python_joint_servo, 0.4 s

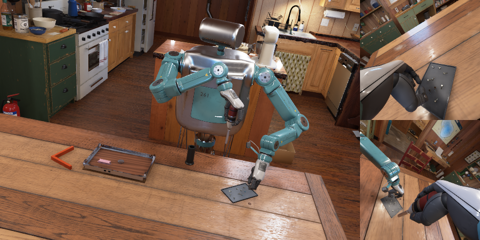R joints 84 3 -59 100 61 -92 30, 431 97 347, -2 -3 -100, 59 81 -3, 25, tips 15 24 124, 24 65 125, 7 64 125. L joints 21 48 -36 111 34 -60 49, 452 239 43, -10 -23 -97, -99 -3 11, 2, tips 18 -34 106, 18 -60 108, 6 -43 74. Torso joints 318. Base. Camera 1667 0 911, -89 -9 -44, -16 98 12
right.servo_j([1.458, 0.052, -1.025, 1.743, 1.062, -1.607, 0.527])
right.gripper.move(0.025)
right.move_thumb(0.015, 0.024, 0.124)
right.move_index(0.024, 0.065, 0.125)
right.move_middle(0.007, 0.064, 0.125)
left.servo_j([0.367, 0.843, -0.628, 1.929, 0.596, -1.054, 0.854])
left.gripper.move(0.002)
left.move_thumb(0.018, -0.034, 0.106)
left.move_index(0.018, -0.060, 0.108)
left.move_middle(0.006, -0.043, 0.074)
torso.move(0.318)
base.move(0.000, 0.000, 0.000)

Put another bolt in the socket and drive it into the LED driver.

right.servo_j([1.461, 0.051, -1.024, 1.743, 1.063, -1.610, 0.528])
right.gripper.move(0.010)
right.move_thumb(0.019, 0.059, 0.111)
right.move_index(0.022, 0.049, 0.120)
right.move_middle(0.006, 0.049, 0.119)
left.servo_j([0.127, 0.621, -0.525, 2.065, -0.034, -1.330, 1.489])
left.move_middle(0.006, -0.043, 0.073)
